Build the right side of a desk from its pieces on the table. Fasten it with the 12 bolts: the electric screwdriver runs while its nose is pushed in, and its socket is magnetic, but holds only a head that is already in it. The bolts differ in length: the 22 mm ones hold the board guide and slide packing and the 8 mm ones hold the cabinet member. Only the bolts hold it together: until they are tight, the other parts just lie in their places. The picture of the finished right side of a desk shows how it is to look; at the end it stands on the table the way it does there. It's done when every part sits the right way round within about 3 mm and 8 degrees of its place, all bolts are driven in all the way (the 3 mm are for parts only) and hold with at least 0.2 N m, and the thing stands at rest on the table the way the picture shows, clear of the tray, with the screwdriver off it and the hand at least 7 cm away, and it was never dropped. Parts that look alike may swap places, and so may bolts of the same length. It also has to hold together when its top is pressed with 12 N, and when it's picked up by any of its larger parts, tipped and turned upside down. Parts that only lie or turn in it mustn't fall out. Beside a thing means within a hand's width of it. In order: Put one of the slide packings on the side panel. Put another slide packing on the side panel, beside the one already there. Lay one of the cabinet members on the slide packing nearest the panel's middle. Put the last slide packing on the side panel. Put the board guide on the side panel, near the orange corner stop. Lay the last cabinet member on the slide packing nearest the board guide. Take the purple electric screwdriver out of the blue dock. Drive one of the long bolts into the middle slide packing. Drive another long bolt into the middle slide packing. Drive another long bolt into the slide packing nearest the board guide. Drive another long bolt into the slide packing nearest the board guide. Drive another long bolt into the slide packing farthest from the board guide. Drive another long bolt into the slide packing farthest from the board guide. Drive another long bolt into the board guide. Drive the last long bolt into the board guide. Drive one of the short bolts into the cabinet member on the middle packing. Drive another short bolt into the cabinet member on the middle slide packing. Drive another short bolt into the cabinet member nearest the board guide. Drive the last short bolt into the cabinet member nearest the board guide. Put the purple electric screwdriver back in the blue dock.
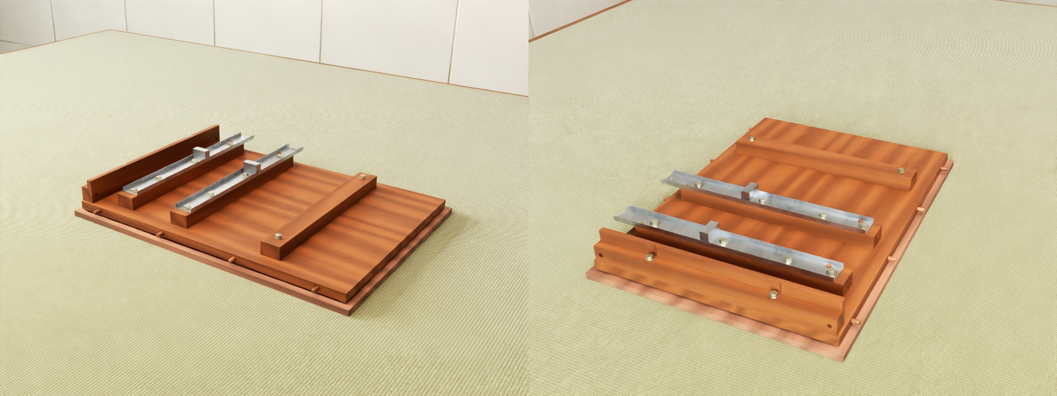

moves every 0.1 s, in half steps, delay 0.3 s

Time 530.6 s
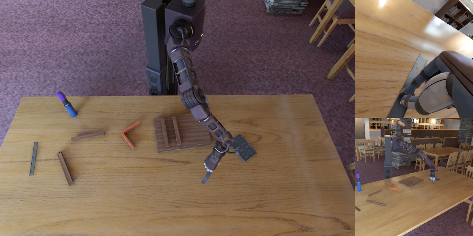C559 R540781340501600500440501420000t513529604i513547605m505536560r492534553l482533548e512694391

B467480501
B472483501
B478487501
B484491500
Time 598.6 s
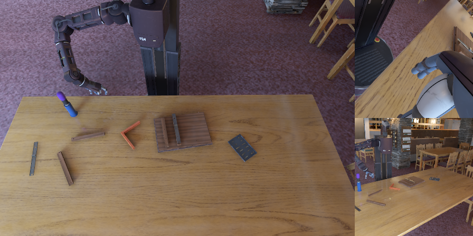C559 R380775459495600504600505502069t513500605i520581606m506582605r492534555l482533550e351691506

R479488458498542500500t499481500i501505499m500504501r500500502l500500502
R481486458498542500500t499483500
R481486460498540500500t500497500i500498500m500498500
R481486462498538500500t500501500
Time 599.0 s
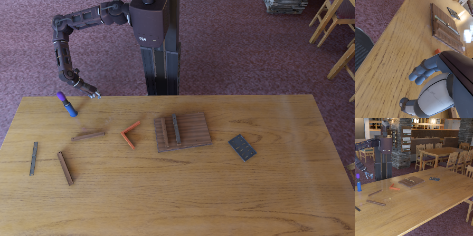C559 R376772451496600505597505474045t513515605i520572606m506572605r492533554l482533549e350690507

R481488462496538500500t500504500i500496500m500496500
R479488460496540500500t500508500i500498500m500497500e500490496
R479486460498540500500t501518498i500493500m500492499r500500498l500500498
R481486460498540500500t502528494i499487499m499486497
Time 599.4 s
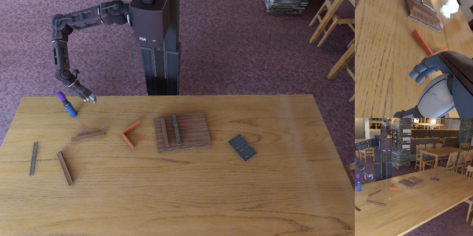C559 R372770443498600504586504449053t513507605i520572606m506572605r492534555l482533550e350690507

R483488460498540502500t500496500i500499500m500499500r500500501l500500501
R481486460498540502500
R481486460498542500500
R479486460498542500500
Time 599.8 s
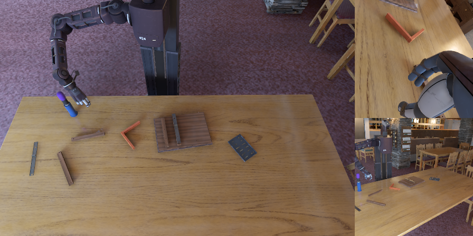C559 R368767435499600503569503428020t514528602i519562605m505561604r492534553l482533548e350688505

R481486460498540500500m500501500
R481486462498538500500
R483488466498536500500
R486488468498532500500
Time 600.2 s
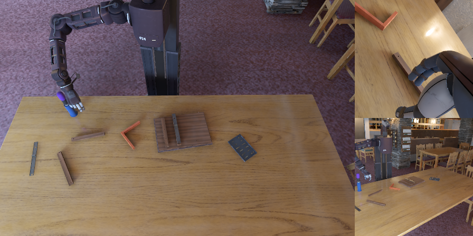C559 R363765427500600502546502411043t513512604i520568606m505567605r492534555l482533550e351687503

R490490474498526500500e502488484
R494492484498518500500
R498496492500510502500
R500498498
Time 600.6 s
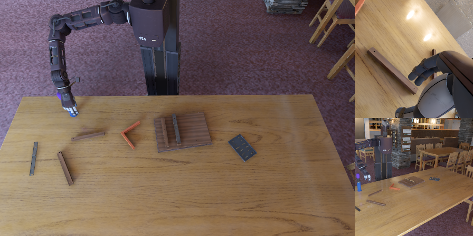C559 R360763420501600501525501403044t513511604i520568606m505568605r492534556l482533550e351686500

hold
hold
hold
hold
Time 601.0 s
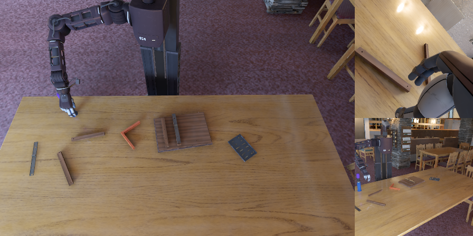C559 R359762418501600501519501402044t513511604i520568606m505568605r492534556l482533550e351685499

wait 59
Ri500499500
R506502496
R508510490t500501500i500498500m500499500
R516522480t500505500m500498500l500500499
R522536468500498500500t500509499i500496499m500496499r500500498l500500498
R527548456t501515498i500493499m500493499
R531558448498498500500t500500501i500498500m500498500r500500501l500500501
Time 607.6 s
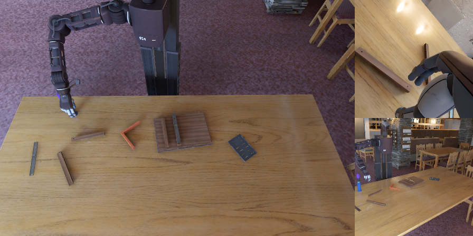C559 R359763417501600501519501402043t513512604i520566606m505567605r492534556l482533550e352686496

R535566443498498500500t500495501m500500501
R537568443498496500500t499494501i500501500m500500501r500500501
R535568445t500498500
R531568450500498502500i500499500
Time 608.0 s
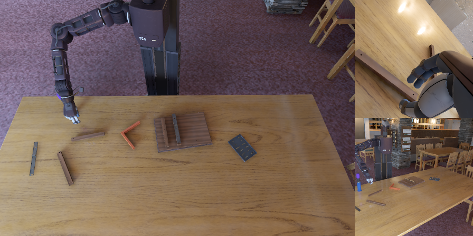C559 R364773408501600501520501402029t513520604i520562605m505562605r492533555l482533549e357694484

R523564464500498502500t500501500
R516554478
R508540490
R504530498
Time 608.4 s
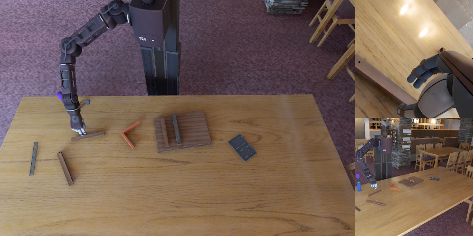C559 R371787397501600501522501402033t513516605i520562605m505562605r492533555l482533550e369707474

R502518500
R502510502
hold
R502500502
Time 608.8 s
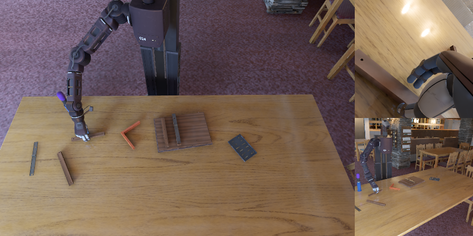C559 R372795395501600501522501403032t513517605i520562605m505562605r492533555l482533550e374714472

hold
hold
hold
hold
hold
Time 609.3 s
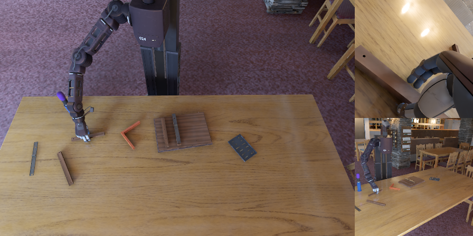C559 R372796395501600501522501403032t513517605i520562605m505562605r492533555l482533550e375714472

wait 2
R502502500
R502506502
R502508502
R502498502
hold
Rt500499500
hold
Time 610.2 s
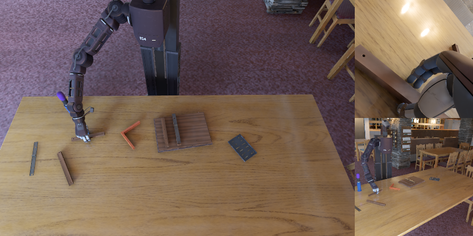C559 R372796395501600501522500403032t513517605i520562605m505562605r492533555l482533550e376715471

hold
hold
Rt500505500i500495500m500495500
hold
R502498502t500505500i500495500m500495500
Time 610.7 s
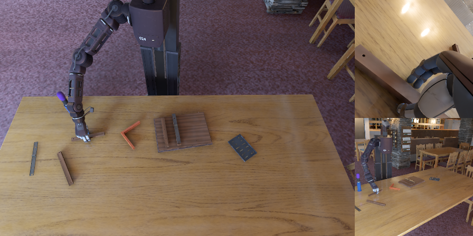C559 R372796395501600501522501403033t513517605i520562605m505562605r492533555l482533550e375715471

Rt500505500i500495500m500495500
Rt500505500i500495500m500495500
Rt500505500i500495500m500495500
Rt500501500i500499500m500499500
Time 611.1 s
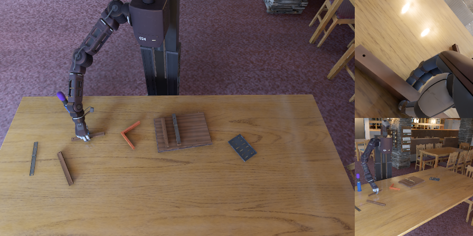C559 R372796395501600501522501403021t513522605i520555605m505556605r492533555l482533550e375715471

Rt500506498i500498499m500498498r500500499l500500499
Rr500500498l500500498
Rt500507498i499496499m500496499r500500497
Rl500500498
Rr500501498
Rl500501498
Rt501506499r500501499
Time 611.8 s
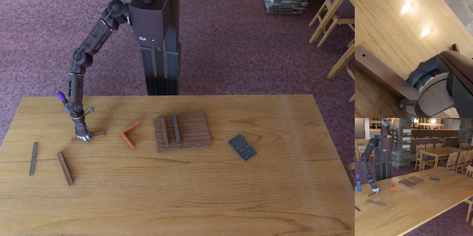C559 R372796395501600501522501403017t513524604i520553605m506553606r492533553l482533548e375715471

hold
R502496502i500497499
R502488502
R502472502
R502458502
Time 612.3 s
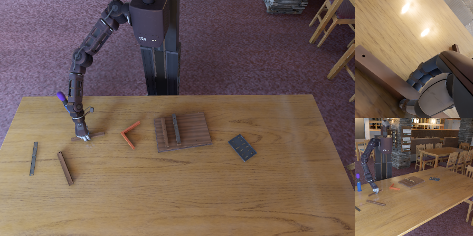C559 R372796395501600501522501403017t513523605i520553605m506553606r492535551l482534546e375715472

R502444502
R502440502
R502446502
R504462502
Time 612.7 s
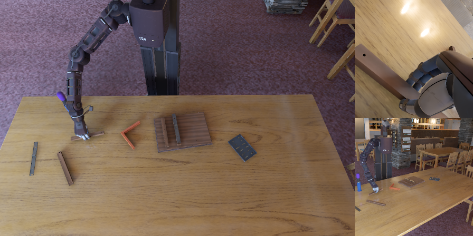C559 R372791395501600501522500403017t513523605i520553605m506553606r492535551l482534546e370709473

R504478502
hold
hold
hold
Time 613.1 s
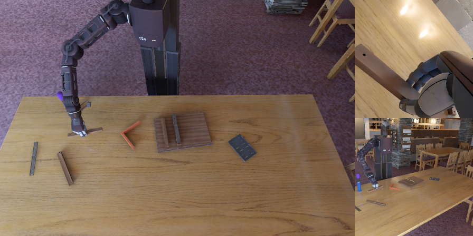C559 R372782395501600501522500403017t513523605i520553605m506553606r492535551l482534546e366702474

hold
hold
B501505500
B502515500
B503528500
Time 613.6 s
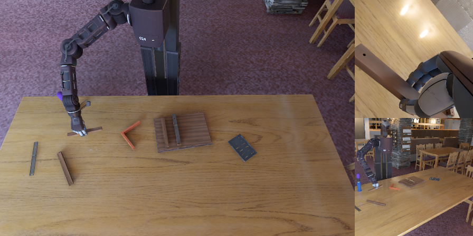C559 R372782395501600501522501403017t513523605i520553605m506553606r492535551l482534546e366702474

R510496498 B504539500
B505549500
B506556500
B507563500
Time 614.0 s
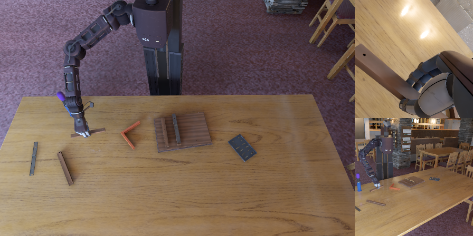C559 R382782392501600501522500403017t513523605i520553605m506553606r492535551l482534546e376702471

B508566500
B507567500
B507565500
B507561500
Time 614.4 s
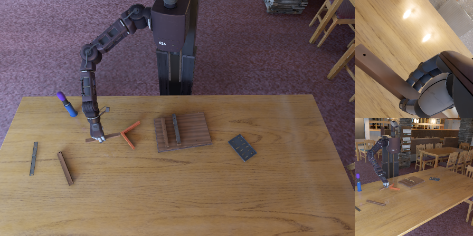C559 R406782384501600501523500403017t513523605i520553605m506553606r492535551l482534546e400702463

B506554500
B505546500
B504537500
B503526500
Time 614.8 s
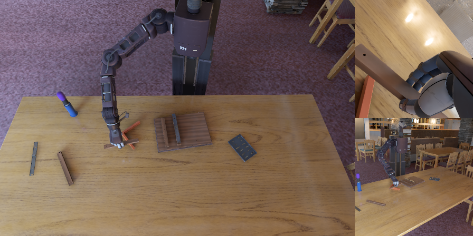C559 R431781375501600501522501403017t513523605i520553605m506553606r492535551l482534546e425702454

B501513500
hold
hold
hold
